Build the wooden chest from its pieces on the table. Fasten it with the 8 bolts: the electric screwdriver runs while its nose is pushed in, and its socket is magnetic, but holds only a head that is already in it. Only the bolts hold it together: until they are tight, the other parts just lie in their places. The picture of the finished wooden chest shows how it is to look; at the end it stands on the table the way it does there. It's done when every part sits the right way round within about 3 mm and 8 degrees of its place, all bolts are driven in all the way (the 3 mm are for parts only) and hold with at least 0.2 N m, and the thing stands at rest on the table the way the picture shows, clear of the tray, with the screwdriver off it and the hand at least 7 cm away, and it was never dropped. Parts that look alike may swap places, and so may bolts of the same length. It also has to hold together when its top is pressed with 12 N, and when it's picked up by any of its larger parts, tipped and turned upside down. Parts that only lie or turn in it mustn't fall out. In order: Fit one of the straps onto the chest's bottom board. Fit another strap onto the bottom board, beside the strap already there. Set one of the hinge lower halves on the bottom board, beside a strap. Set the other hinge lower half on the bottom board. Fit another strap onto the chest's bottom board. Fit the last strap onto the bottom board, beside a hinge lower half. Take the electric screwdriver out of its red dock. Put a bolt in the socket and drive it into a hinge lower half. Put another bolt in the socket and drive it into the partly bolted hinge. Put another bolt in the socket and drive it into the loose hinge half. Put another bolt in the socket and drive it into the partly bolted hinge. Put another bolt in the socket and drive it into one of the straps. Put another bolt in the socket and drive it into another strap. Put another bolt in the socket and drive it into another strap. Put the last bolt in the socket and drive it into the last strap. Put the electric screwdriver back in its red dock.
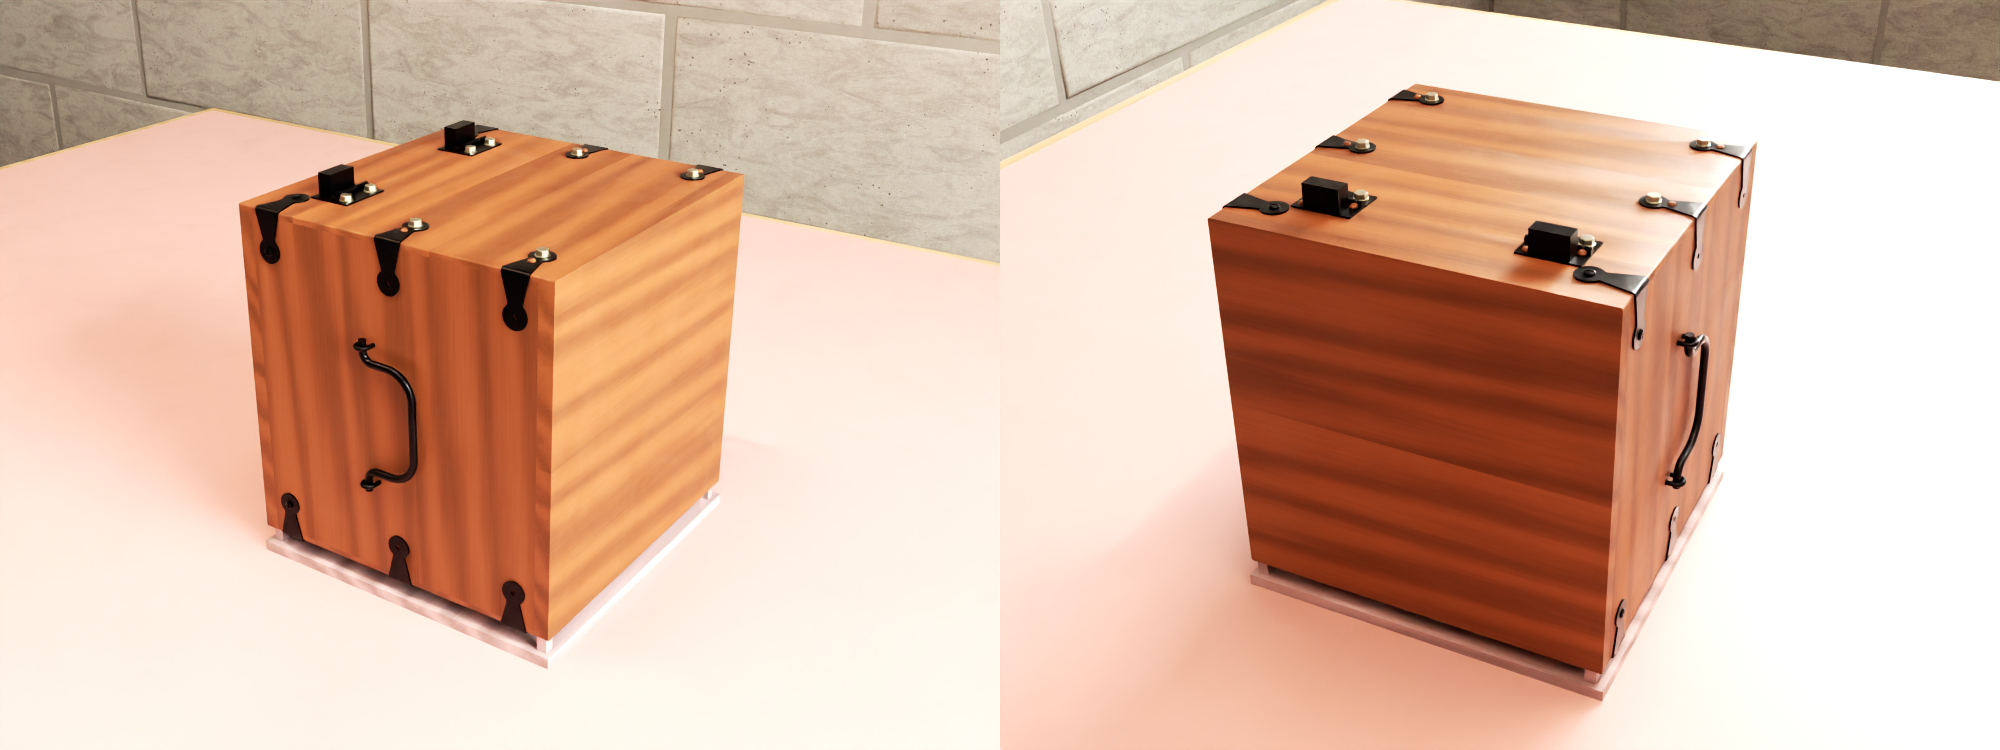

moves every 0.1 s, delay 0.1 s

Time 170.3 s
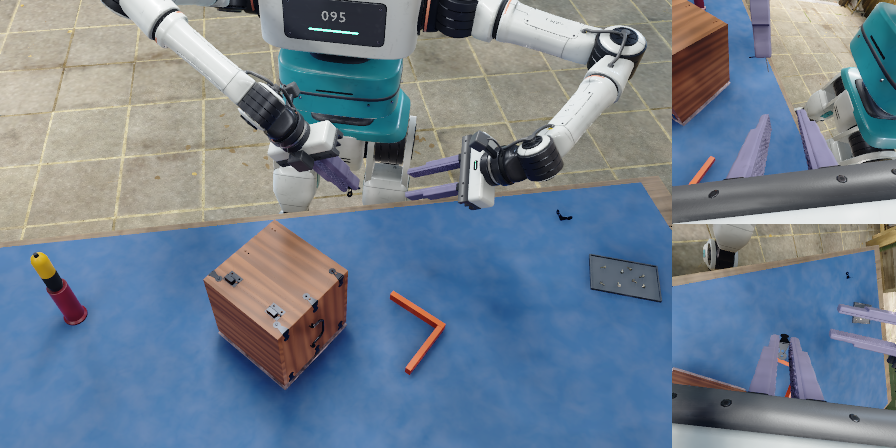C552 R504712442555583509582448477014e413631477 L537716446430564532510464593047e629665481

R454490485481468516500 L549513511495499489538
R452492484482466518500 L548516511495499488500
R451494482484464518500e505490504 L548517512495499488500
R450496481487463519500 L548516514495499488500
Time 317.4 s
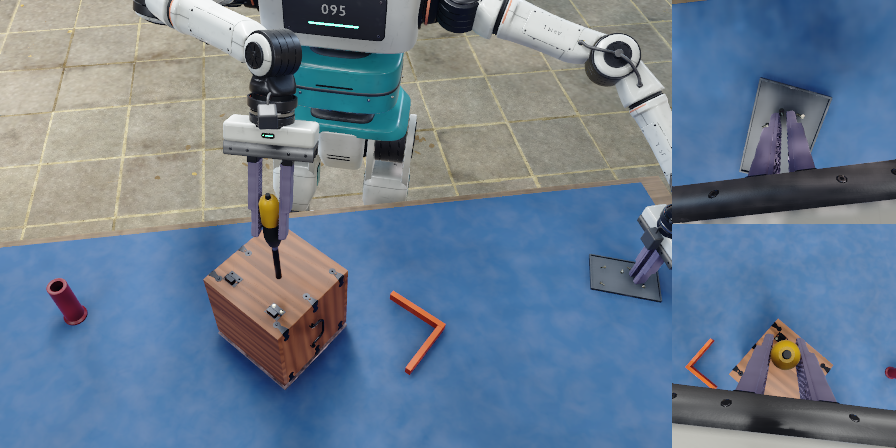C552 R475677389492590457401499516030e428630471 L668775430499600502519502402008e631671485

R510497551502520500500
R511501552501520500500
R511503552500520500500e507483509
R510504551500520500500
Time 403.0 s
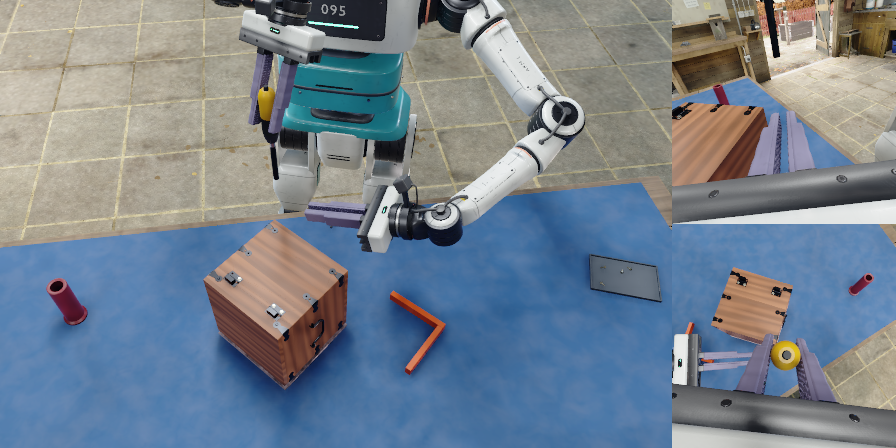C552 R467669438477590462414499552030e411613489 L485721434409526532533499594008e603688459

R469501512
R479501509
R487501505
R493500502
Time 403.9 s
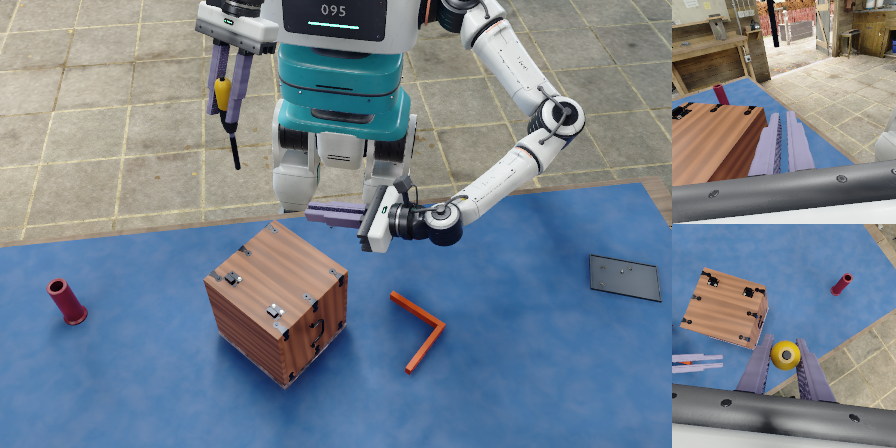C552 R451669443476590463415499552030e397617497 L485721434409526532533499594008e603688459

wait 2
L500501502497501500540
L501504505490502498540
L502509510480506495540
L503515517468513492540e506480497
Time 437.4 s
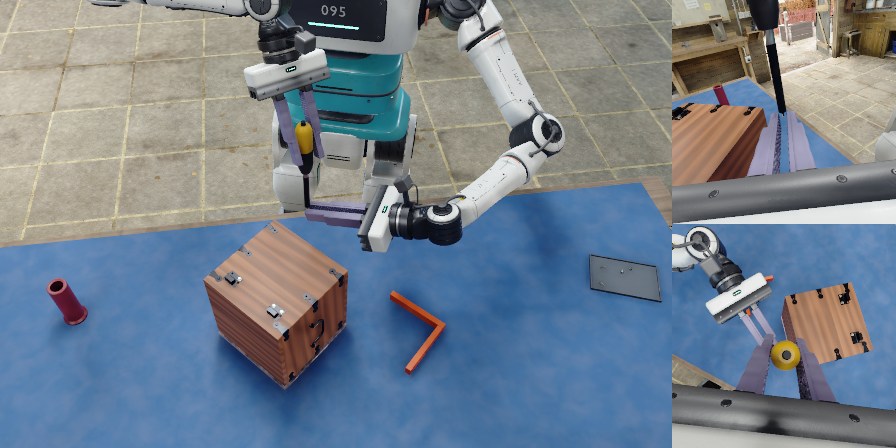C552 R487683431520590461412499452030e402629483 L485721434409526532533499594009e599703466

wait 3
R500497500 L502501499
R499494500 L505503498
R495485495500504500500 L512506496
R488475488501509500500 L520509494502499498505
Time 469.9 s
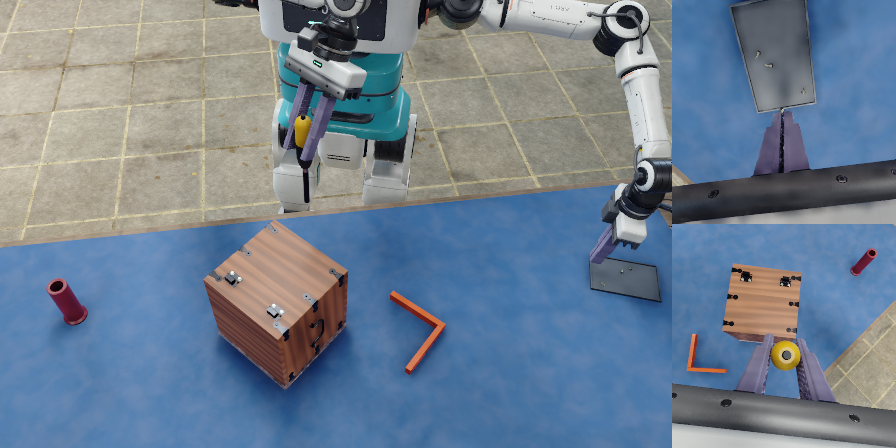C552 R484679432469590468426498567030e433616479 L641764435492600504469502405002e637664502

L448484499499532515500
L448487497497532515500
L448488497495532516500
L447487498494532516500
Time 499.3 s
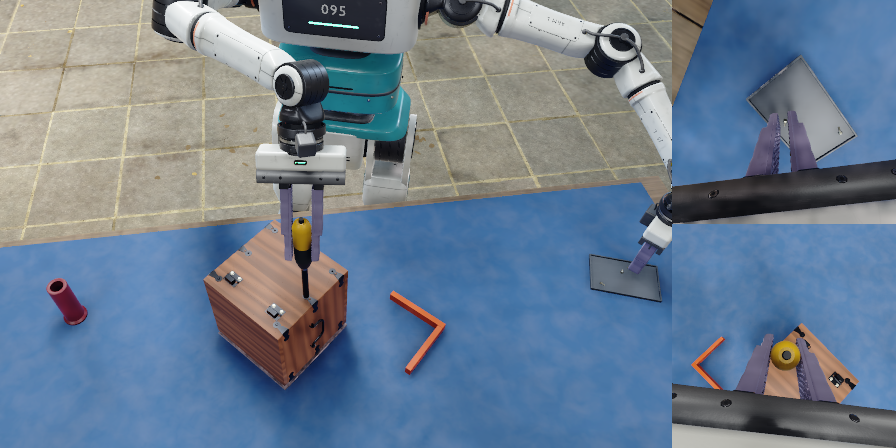C552 R486689383498589455400499503030e435636468 L667771434501600501433501426011e635673496

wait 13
R500504500 L501501499500496500500
R500501500 L502503499500491500500
R500494500 L502506499500489500500e498500496
R500486500 L502509500500490500500
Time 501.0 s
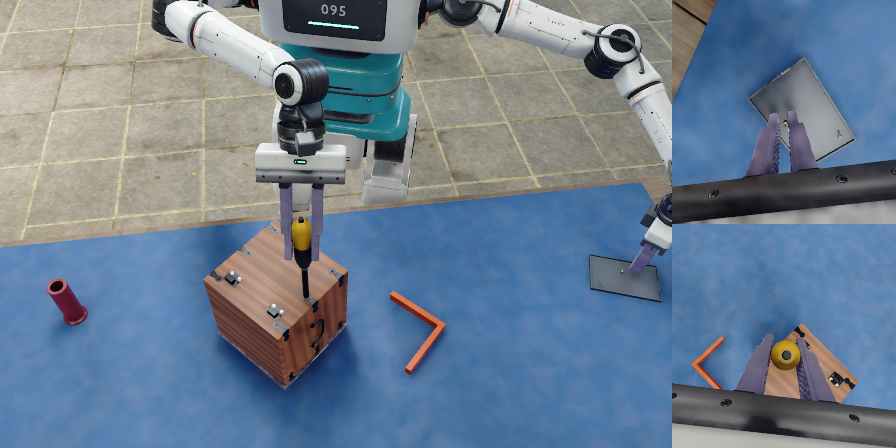C552 R486688383498589455400499503030e435636468 L668771434501600501438501422011e634673495

R499475510501504500500 L501507500500493500500
R499470525501510500500 L501506501
R498476536501515500500 L501504500
R498487543502518500500
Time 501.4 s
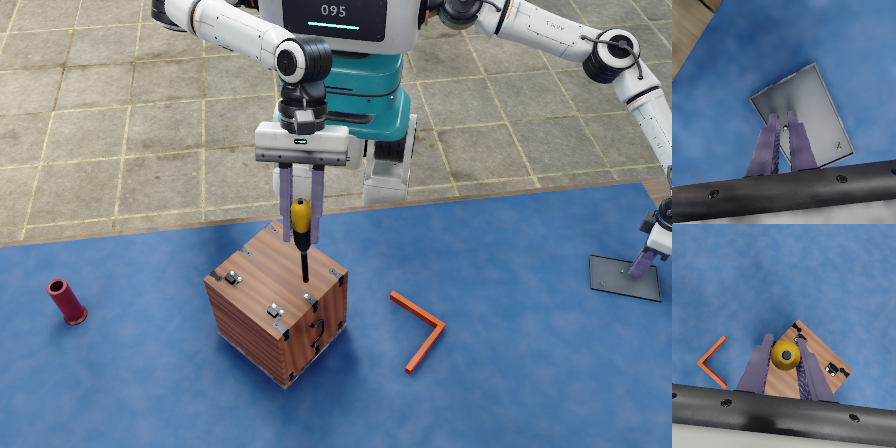C552 R486679388495590456401499510030e435630470 L669775434500600502446501416011e634675493

R497495546502520500500 L500501500
R497499548502521500500
R496502548501521500500
R495505548500521501500e499485509
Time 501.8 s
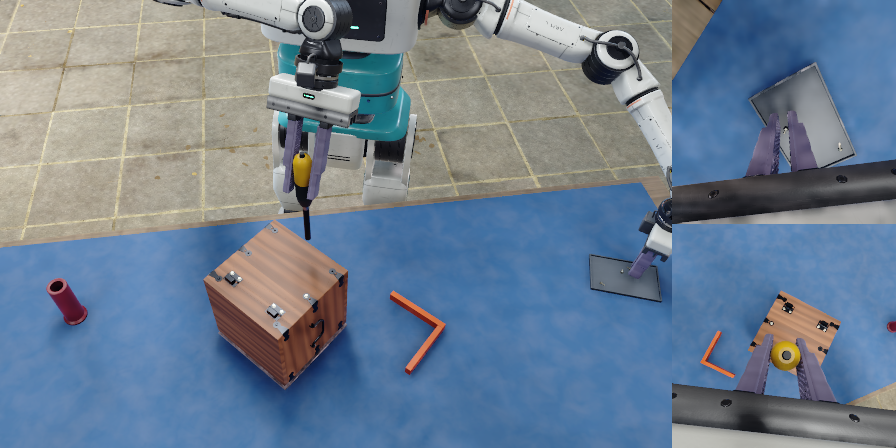C552 R485676408483590461408499538030e433622474 L669775434500600501446501416011e633675493

R496506543500518501500
R499506536500515501500
R500505526500511501500
R499503517500507500500
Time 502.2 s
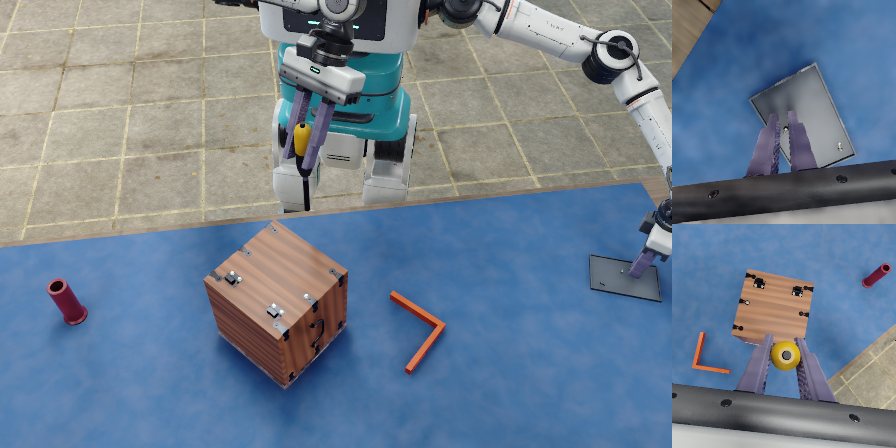C552 R484678427472590466421499562030e433617477 L669775434501600501446501416011e633675493

R499501509
R500500503500501500500
hold
hold
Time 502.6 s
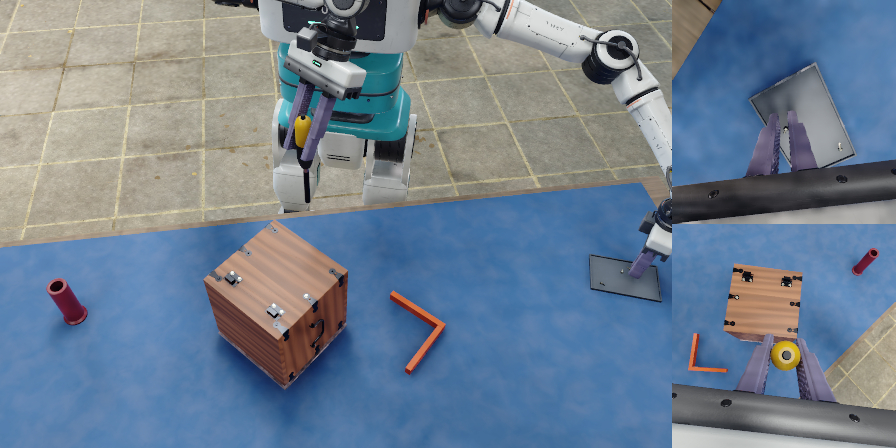C552 R484679431470590468426499567030e433616478 L669775434501600501446502416012e633675493

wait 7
R500499500 L500501500500500500497
hold
hold
hold
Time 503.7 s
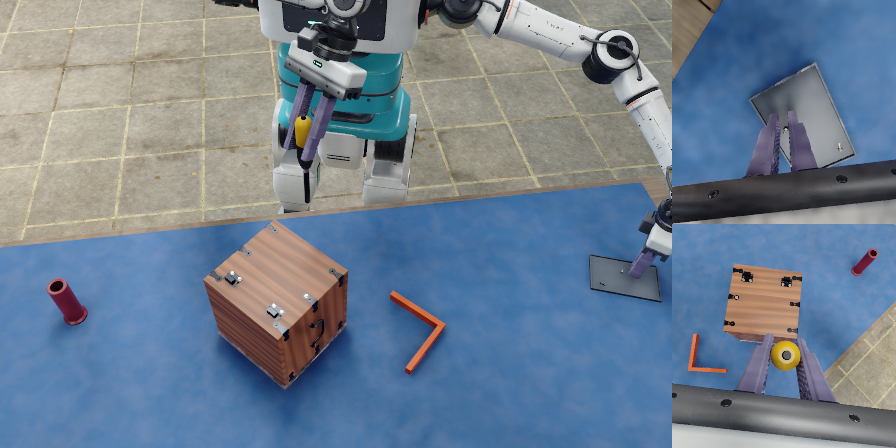C552 R484679431470590468426499567030e433616478 L669775434501600501446502416007e633675493

L500501500500500500497
hold
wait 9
L500499500
L498497499
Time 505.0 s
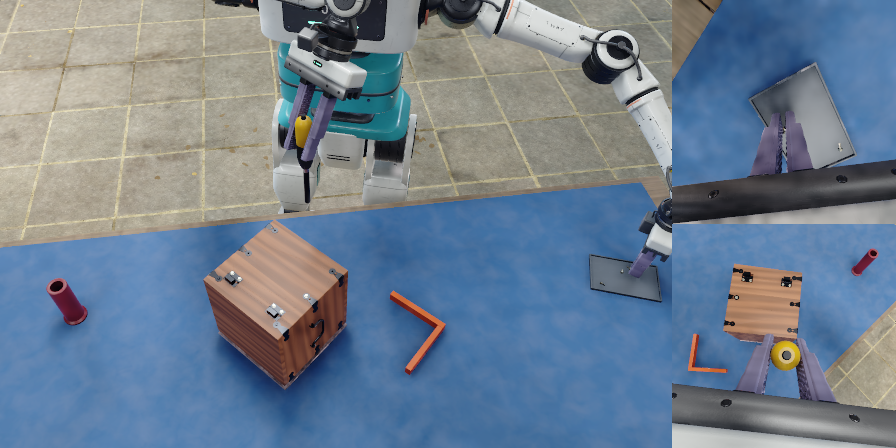C552 R484679431470590468426499567030e433616478 L669775434501600501446502416006e633675493

L493494495
L486493492
L482495490
L480499489
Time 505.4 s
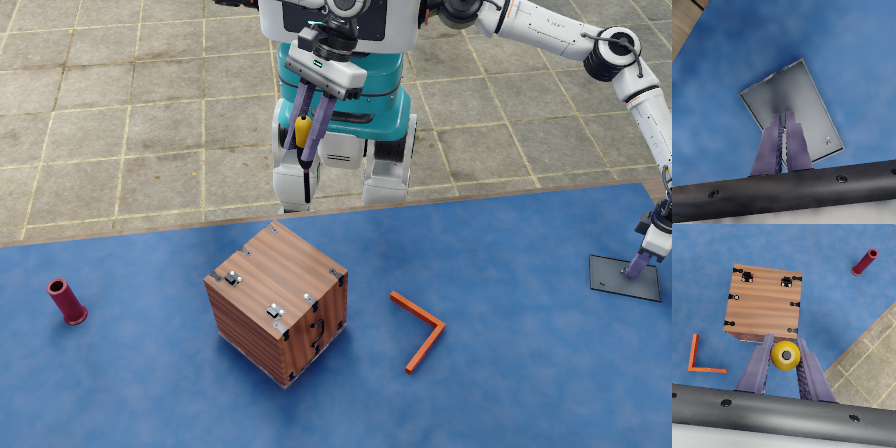C552 R484679431470590468426499567030e433616478 L664773431501600501446502416006e634673494

L481503489
L484505491
L491505496
L497504500
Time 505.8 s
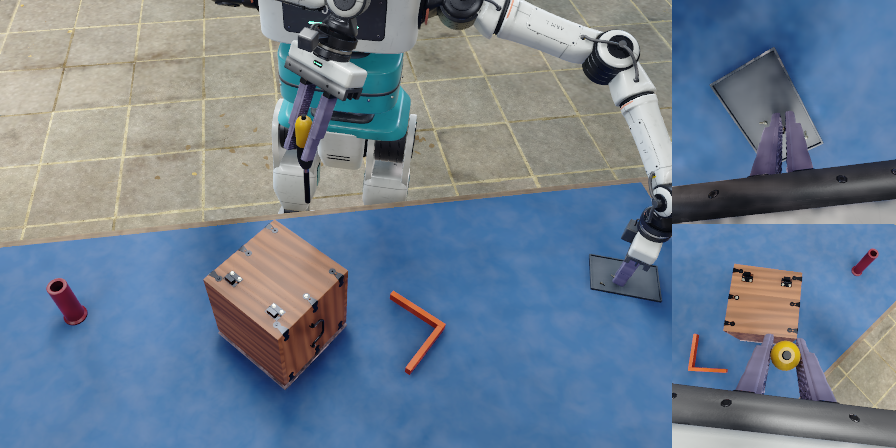C552 R484679431470590468426499567030e433616478 L657774427501600502446502416006e633674492

L500503501
hold
hold
L501500500
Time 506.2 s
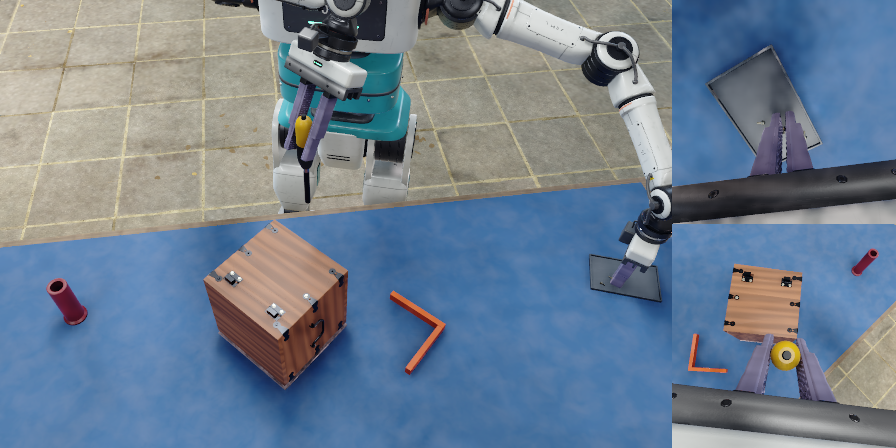C552 R484679431470590468426499567030e433616478 L656775427501600502446502416006e633675492

hold
hold
hold
L500500500500500500506
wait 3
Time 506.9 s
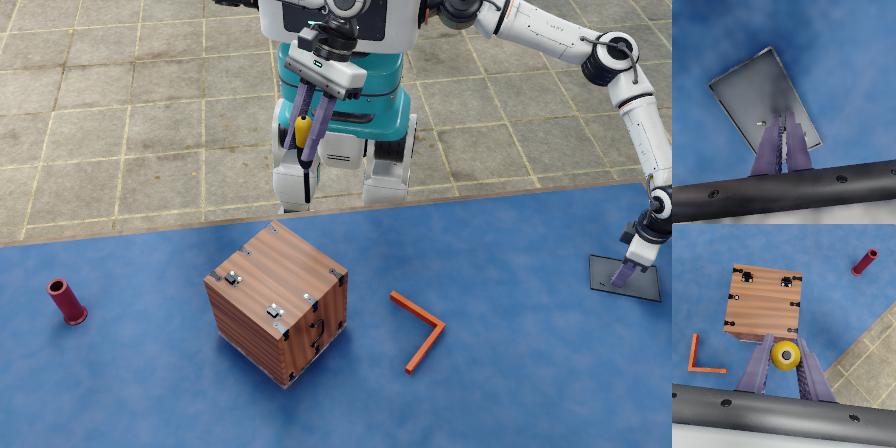C552 R484679431470590468426499567030e433616478 L657775427501600502446502416006e633675492

hold
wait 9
L499496501500501500500
L497490502500502500500
L494488505500505500497
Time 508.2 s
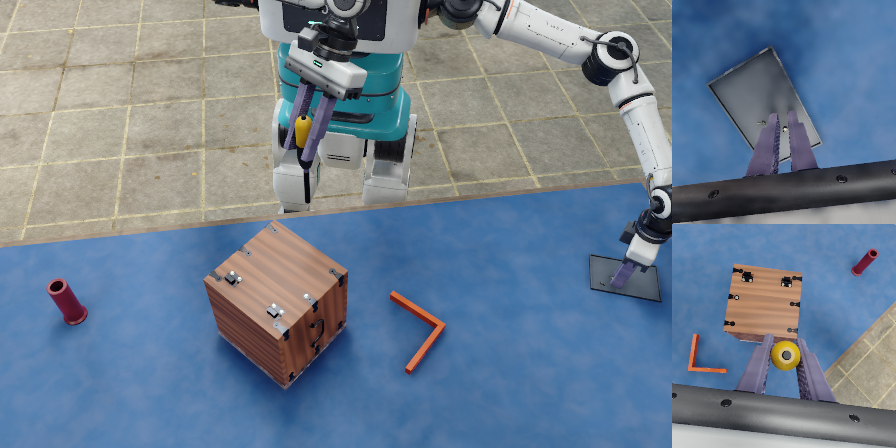C552 R484679431470590468426499567030e433616478 L656774427501600502446502416012e633674492

L489492510500510500500
L489497510500510500500
hold
L499500501
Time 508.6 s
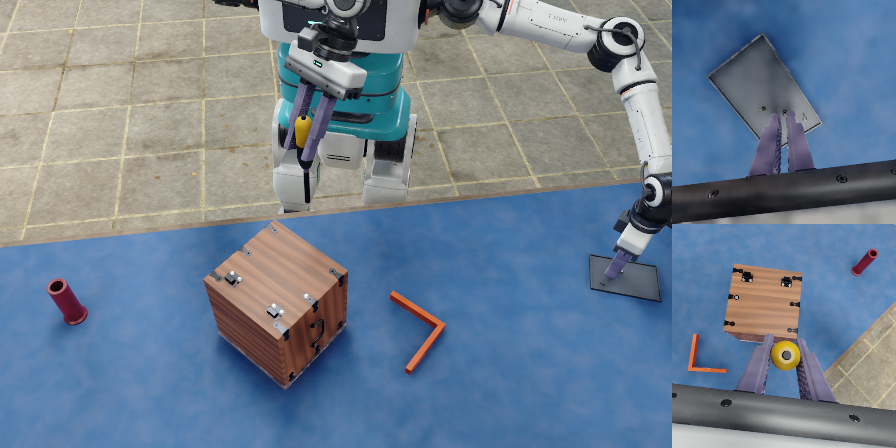C552 R484679431470590468426499567030e433616478 L652771430501600501436502423008e636669497

hold
hold
hold
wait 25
L500501500500502500500
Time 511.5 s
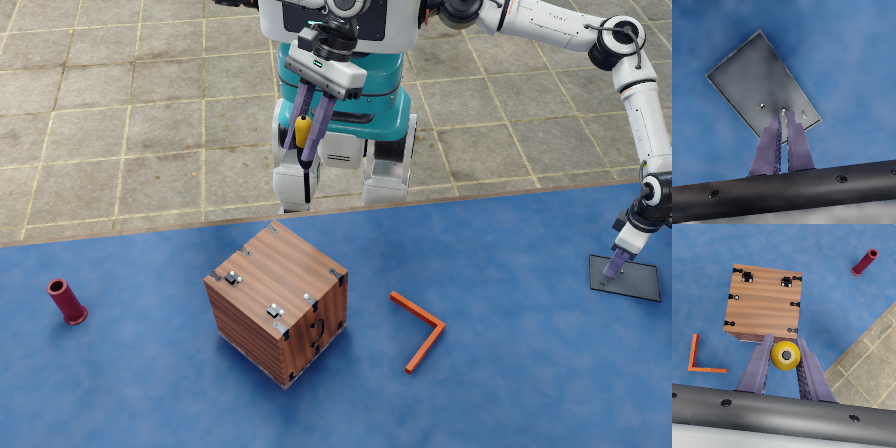C552 R484679431470590468426499567030e433616478 L652771430501600501436502423008e636669497

L500502500500508500500
L500504501500513500500
L500507501500514500500
L500508501500513501500
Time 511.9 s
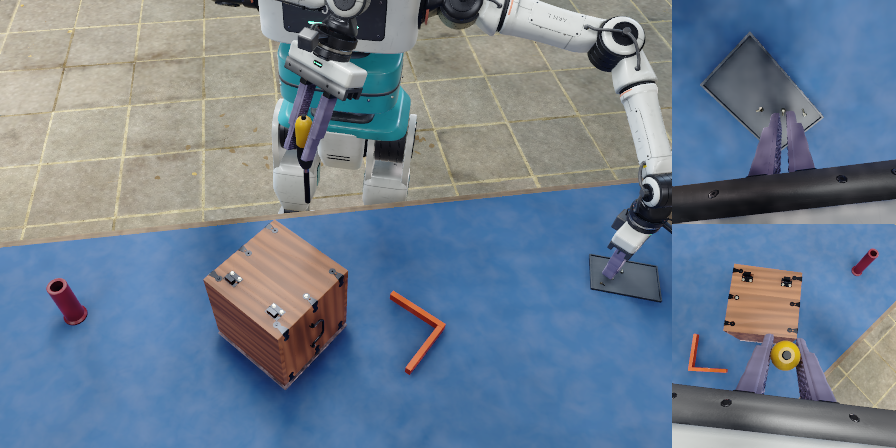C552 R484679431470590468426499567030e433616478 L652772430501600501426502433008e635670497

L500507501500508501500
L500505500
L499503500
L499502500
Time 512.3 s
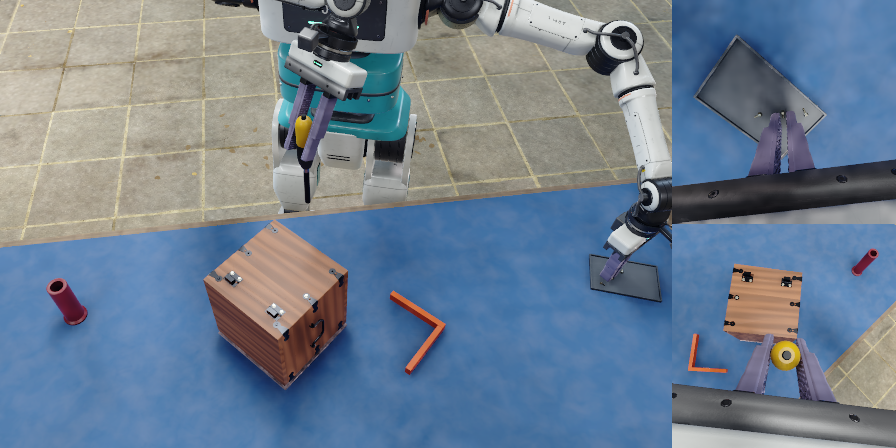C552 R484679431470590468426499567030e433616478 L652775431500600501420501440008e635671496

L500501501
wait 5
L500501500500500500492
hold
hold
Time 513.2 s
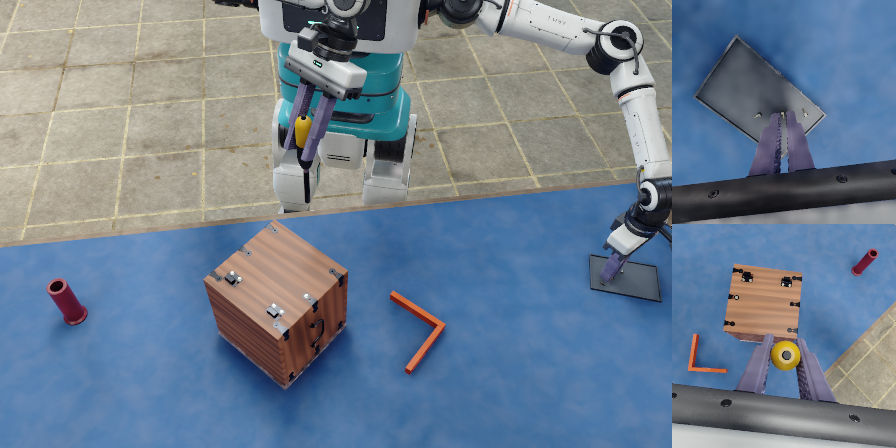C552 R484679431470590468426499567030e433616478 L652775431501600501420501440007e635671496

L499501500
hold
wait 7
L499501500500500500514
L499501500500500500503
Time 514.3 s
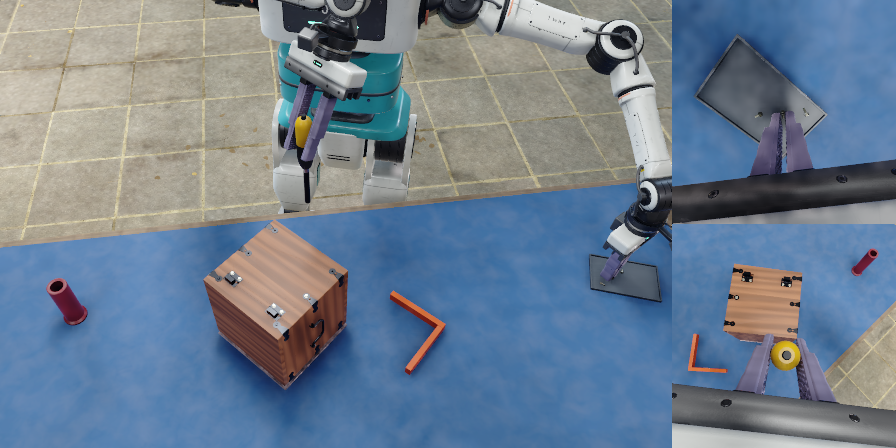C552 R484679431470590468426499567030e433616478 L652775431501600501420501440006e635671496

hold
hold
hold
hold
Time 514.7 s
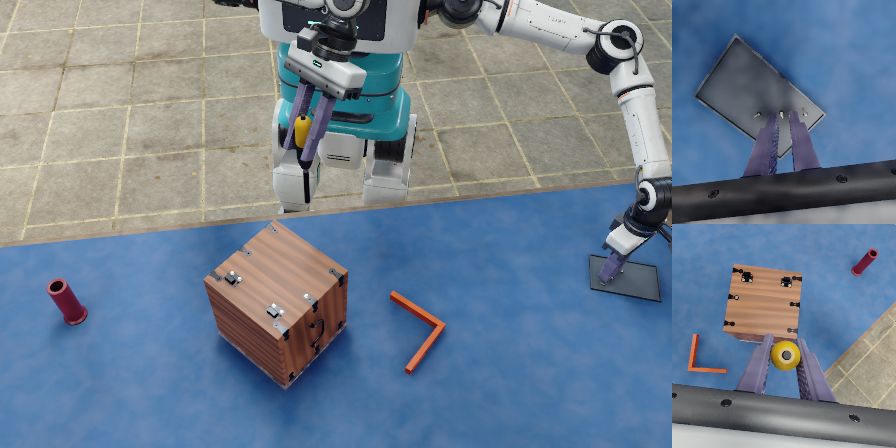C552 R484679431470590468426499567030e433616478 L652775431501600501420501440008e635671496

hold
hold
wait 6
L501500499
L501499499
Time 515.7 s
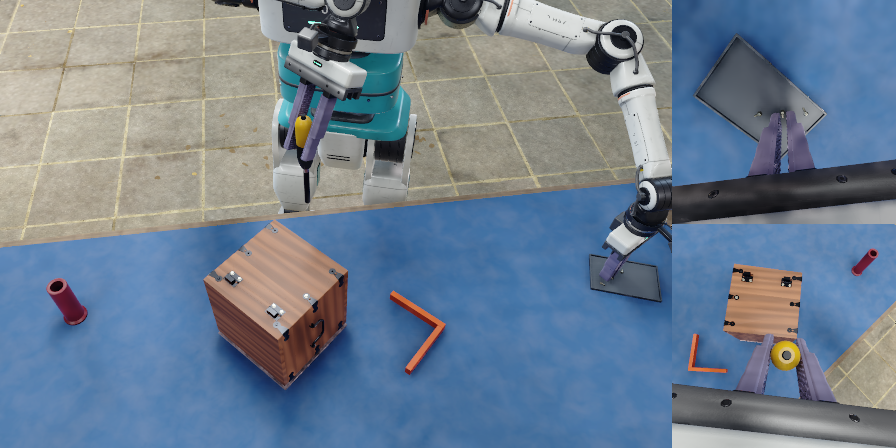C552 R484679431470590468426499567030e433616478 L652775431501600501420501440008e635671496

L501496499
L500494500
L500493500
L500493499
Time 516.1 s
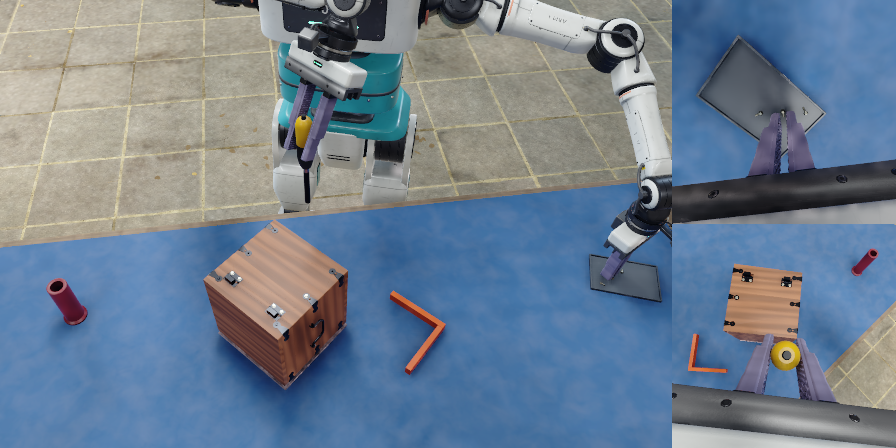C552 R484679431470590468426499567030e433616478 L652773431501600501420501440008e635671497

L500495499
L500496500
L500497500
hold
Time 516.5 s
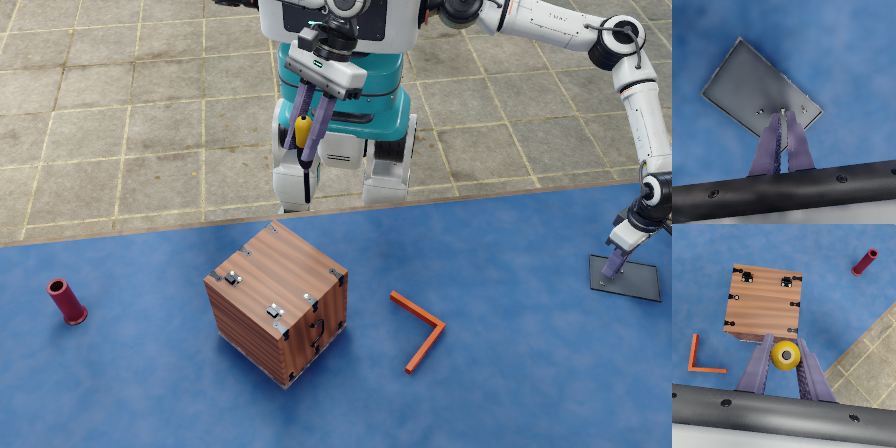C552 R484679431470590468426499567030e433616478 L652771431501600501420501440008e636669497

hold
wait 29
L499501501
L499504502
L499507502
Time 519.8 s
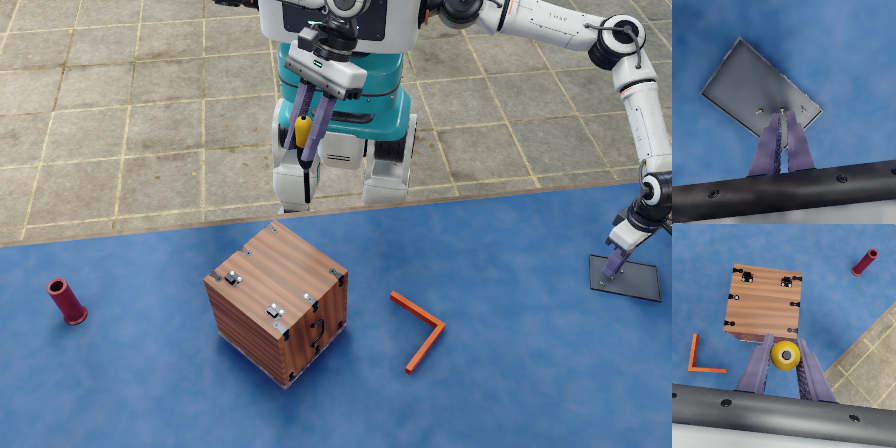C552 R484679431470590468426499567030e433616478 L652771431501600501420501440008e636669497

L499509501
L500508500
L500505500
L500503501
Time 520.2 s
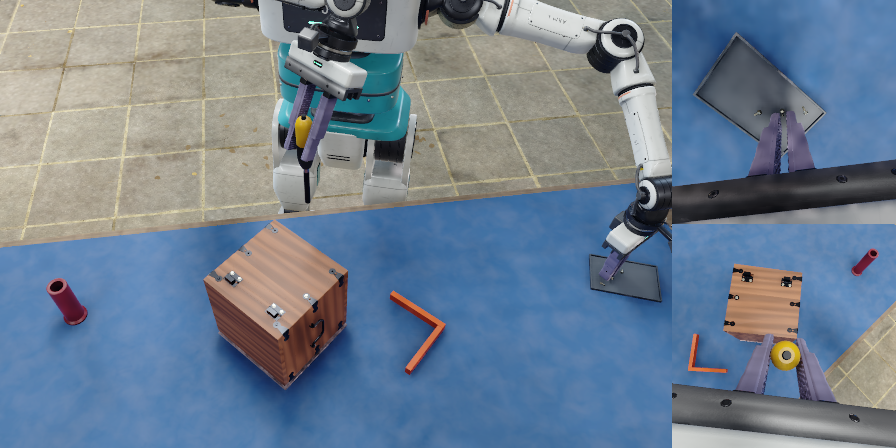C552 R484679431470590468426499567030e433616478 L652775431501600501420501440008e635671497

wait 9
L500502502
hold
hold
hold
hold
hold
hold
hold
hold
L500501503
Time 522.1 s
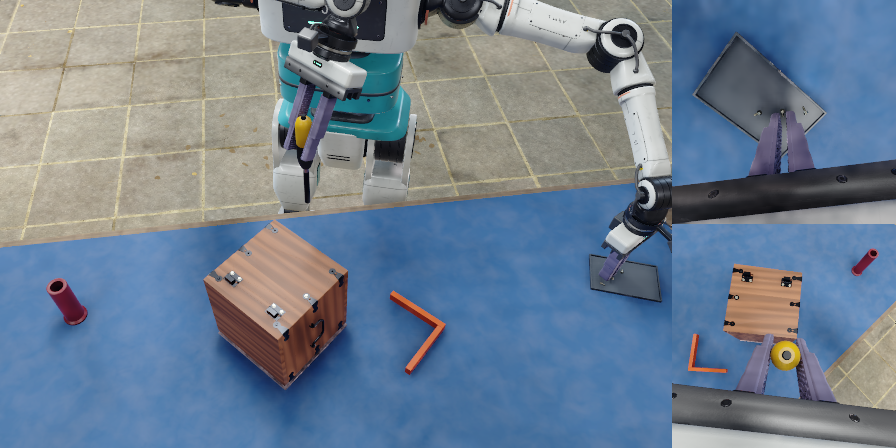C552 R484679431470590468426499567030e433616478 L652775431501600500420501440008e635671497

hold
hold
hold
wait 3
L500501501500499500492
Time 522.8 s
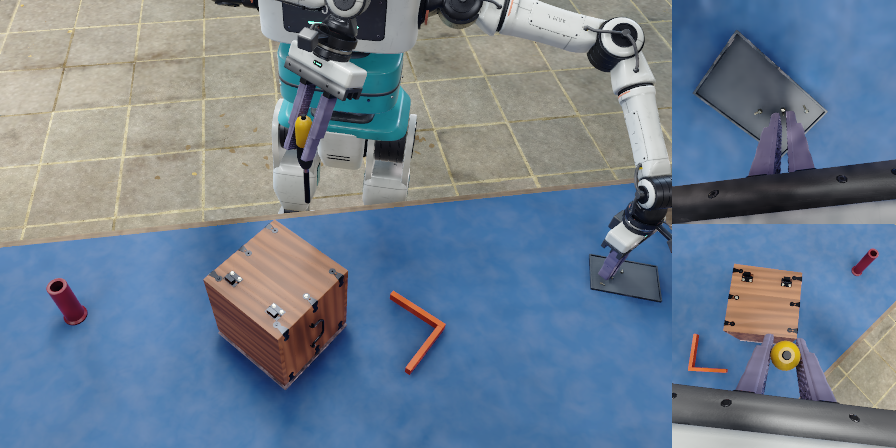C552 R484679431470590468426499567030e433616478 L652775432501600500420501440008e635670497

hold
hold
hold
hold
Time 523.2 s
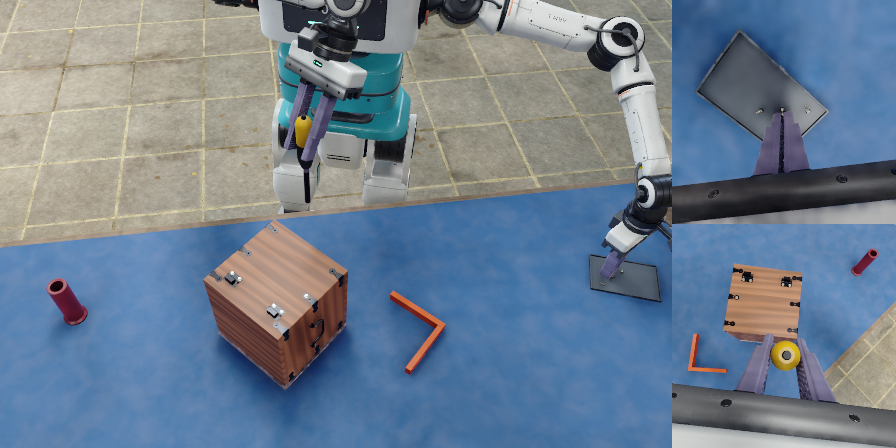C552 R484679431470590468426499567030e433616478 L652775432501600500420501440002e636670497

hold
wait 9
L499499499
L499496499500501501500
L494486499501503502500
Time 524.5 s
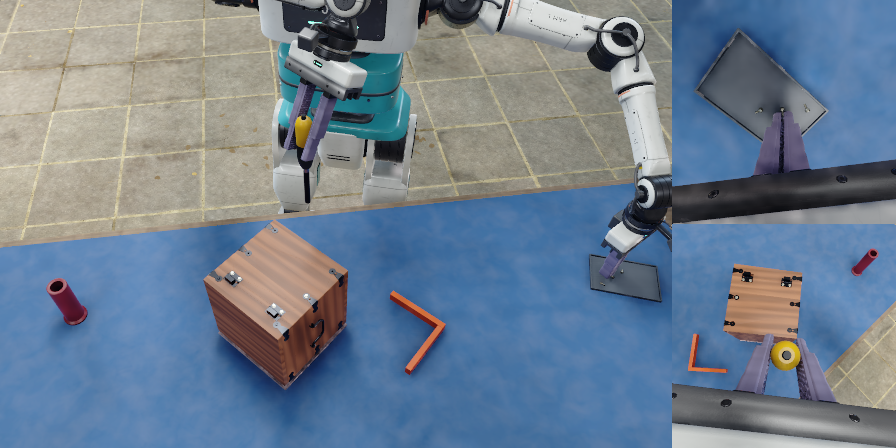C552 R484679431470590468426499567030e433616478 L652775432501600501420501440002e636670497

L487475500501506503500
L474472499501513506500
L461474498502519510500
L452479498502523512500
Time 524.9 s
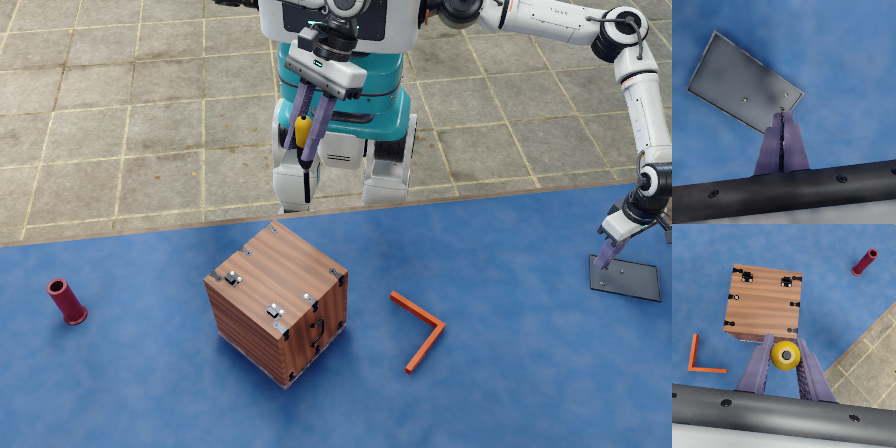C552 R484679431470590468426499567030e433616478 L643765432494600502412496453002e637666500

L448484499502524513500
L448486500500524514500
L448487499499524515500
L448486498498524515500
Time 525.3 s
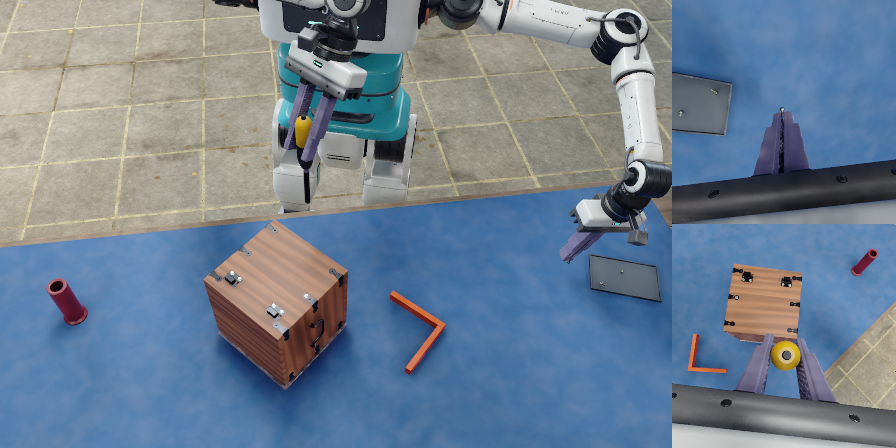C552 R484679431470590468426499567030e433616478 L620757431477597508403478487002e636667498

L448486499497523515500
L447486499495523516500
L448487500494523516500
L449488500494521516500
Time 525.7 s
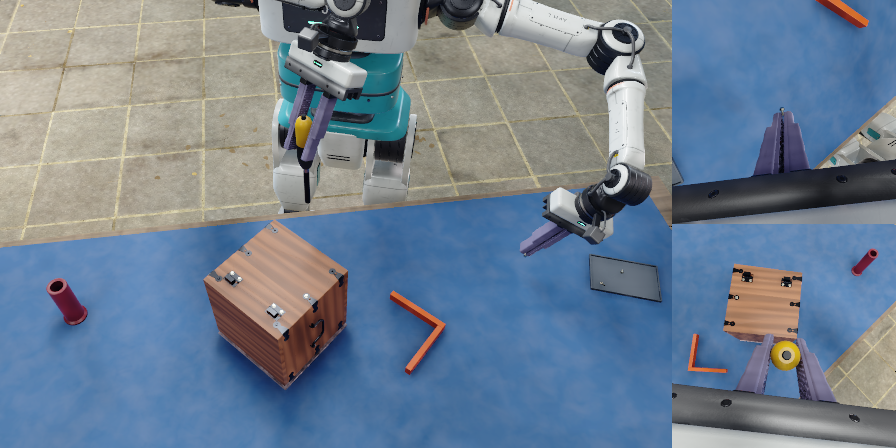C552 R484679431470590468426499567030e433616478 L595751430459590514413457524002e635670494

L449489499493521517500
L448490499491520517500
L447490500491519517500
L447488500490519517500e491511486
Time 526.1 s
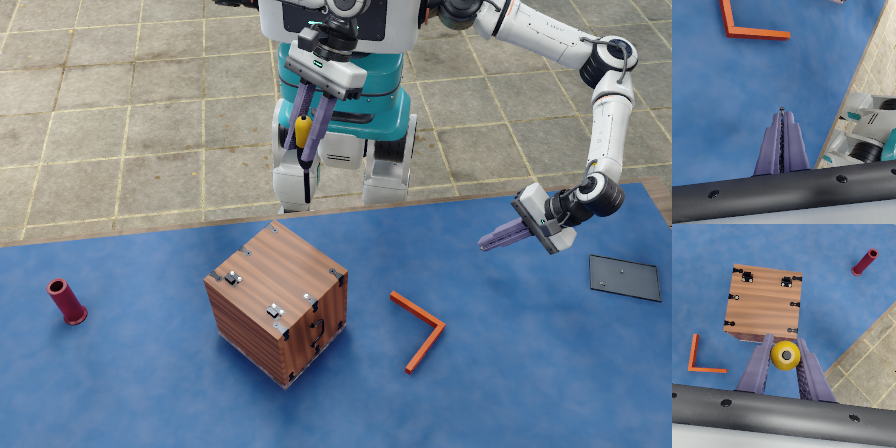C552 R484679431470590468426499567030e433616478 L572745430443580520439443555002e632676489

L447486501489518518500
L447487500488516518500
L447489499488515518500
L447488499487515518500
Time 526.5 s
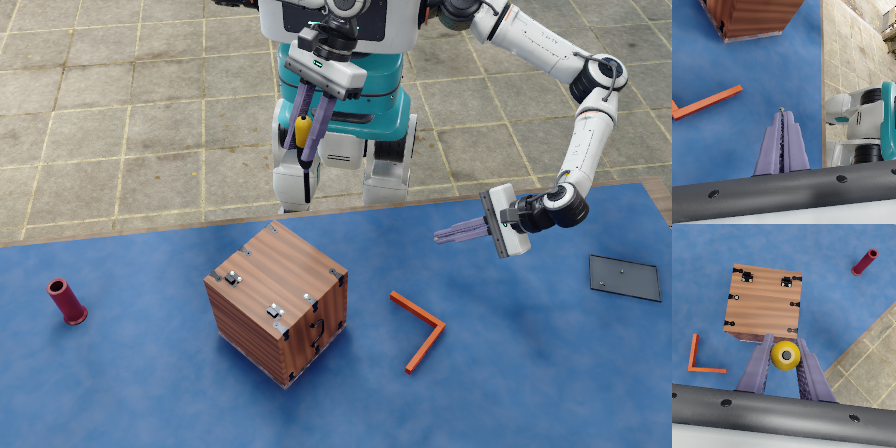C552 R484679431470590468426499567030e433616478 L548739431429566524473443577002e627681483

L448486500486514518500
L449486500486513518500
L449488500486512518500
L450488499485510518500
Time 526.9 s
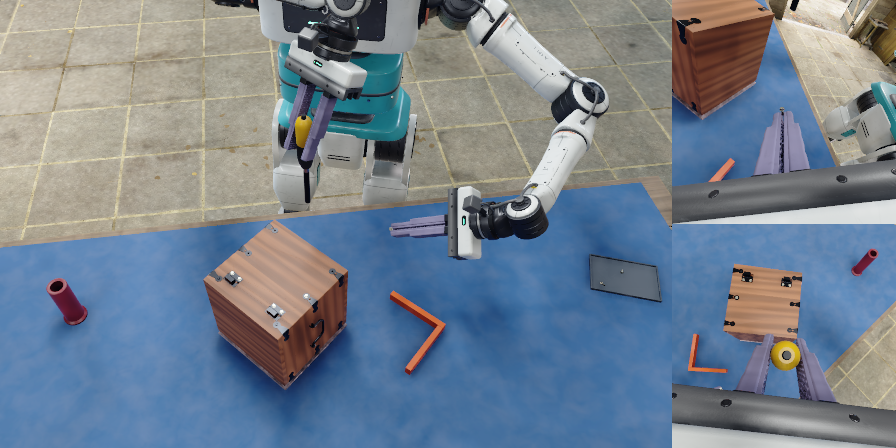C552 R484679431470590468426499567030e433616478 L525733431419551529506458591002e619690476

L451487500485509518500
L450487501485508517500
L449487502486507516500
L453486502488505514500
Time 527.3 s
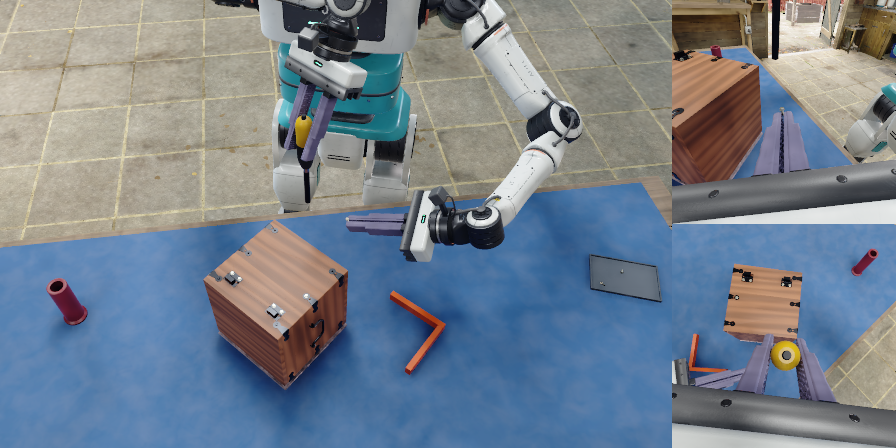C552 R484679431470590468426499567030e433616478 L502727431411534531527484595002e608700471

L458486504490503511500
L471489505494502506500
L485493504
L493496503
